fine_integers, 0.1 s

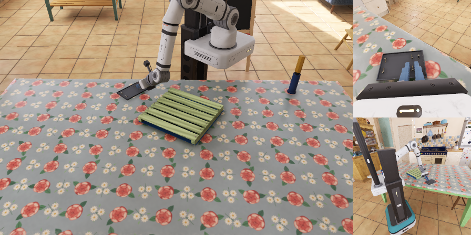R -116 -498 795, -79 -1 -61, 0 100 -1, 12. Base. Camera 957 -1316 1672, -54 55 -64, 72 69 0
-11597,-49822,79519,-66,-22317,174,1204,0,0,0

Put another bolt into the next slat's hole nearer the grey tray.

-11671,-49763,79400,2,-22321,36,1204,5,-7,5
